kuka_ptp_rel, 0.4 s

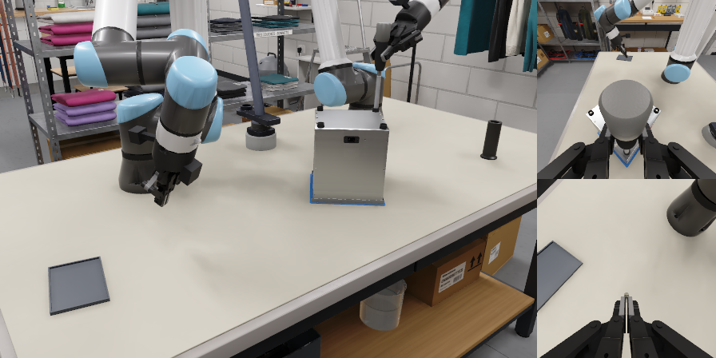R joints -28 5 118 99 105 -50, 413 -528 126, -47 -5 -88, -39 91 16, 2. L joints 0 -19 122 103 35 -89, 404 87 341, 0 -82 -57, -100 0 0, 29. Camera 1220 -866 521, -74 54 -39, 59 81 0

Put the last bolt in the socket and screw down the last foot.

R: PTP_REL {A1 8.30, A2 7.73, A3 -10.60, A4 -18.52, A5 -1.64, A6 17.63}
R: GRIP(0.2)
L: PTP_REL {A1 0.09, A2 0.07, A3 0.52, A4 0.70, A5 0.00, A6 0.15}
L: GRIP(18.8)
